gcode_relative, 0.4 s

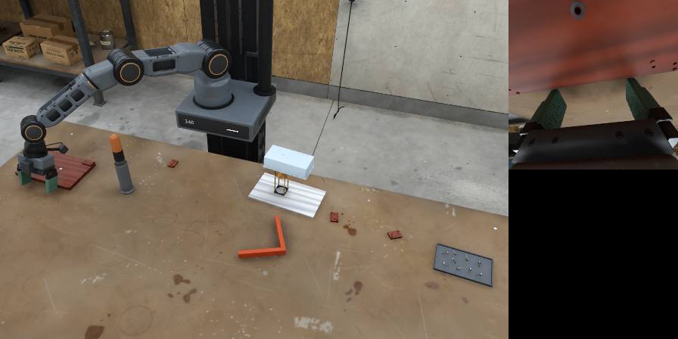R 612 -387 22, 31 -1 -95, 3 100 0, 94. Base. Camera 1387 611 979, -72 -24 -65, -32 95 0

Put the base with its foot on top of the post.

G91 G1 X-19.3 Y1.4 Z-1.1 A0.0 B-0.1 C0.2 S94.0
